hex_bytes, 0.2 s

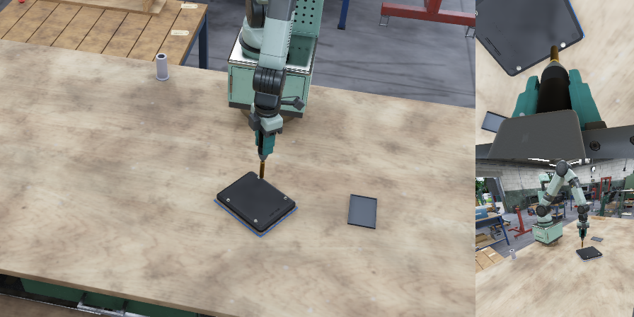R 107 1076 1172, 0 100 0, -43 0 90, 33. Camera 1249, 2 69 72, 100 -3 0

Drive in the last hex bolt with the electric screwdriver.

842895804800800800FF2
